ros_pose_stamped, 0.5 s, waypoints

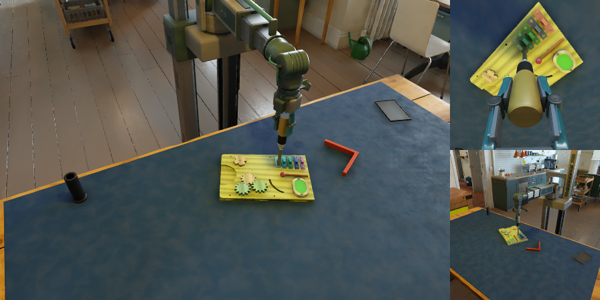R 647 -62 194, -1 1 -100, 94 34 0, 34. Base. Camera 1320 -602 872, -66 33 -67, 45 90 0
pose: {position: {x: 0.6467, y: -0.0616, z: 0.1943}, orientation: {x: -0.573, y: -0.819, z: -0.002, w: 0.005}}
gripper: {position: 0.0341}
base: {forward: 0.0000, left: 0.0000, turn_left: 0.000}

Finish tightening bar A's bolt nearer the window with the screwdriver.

pose: {position: {x: 0.6471, y: -0.0619, z: 0.1859}, orientation: {x: -0.574, y: -0.819, z: -0.001, w: 0.006}}
gripper: {position: 0.0245}
base: {forward: 0.0000, left: 0.0002, turn_left: 0.000}
